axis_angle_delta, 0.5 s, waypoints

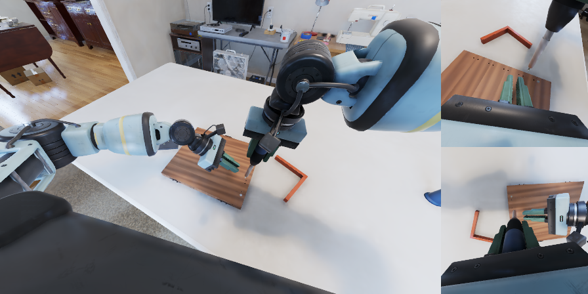R 450 -19 953, 0 12 -99, 0 99 12, 32. L 478 37 828, 0 -79 -61, -100 0 -1, 9. Base. Head 14 50. Camera 206 19 1254, 62 16 -77, 25 -97 0

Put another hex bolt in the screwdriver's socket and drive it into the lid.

right position: -2.1 1.7 -2.6; rotation: -1.00 0.01 -0.02 6.5; gripper: 0.0
left position: -0.1 -0.9 -1.1; rotation: 0.80 0.58 0.13 0.4; gripper: 1.0
base: 0.0 0.0 0.0
head: 0.1 0.0
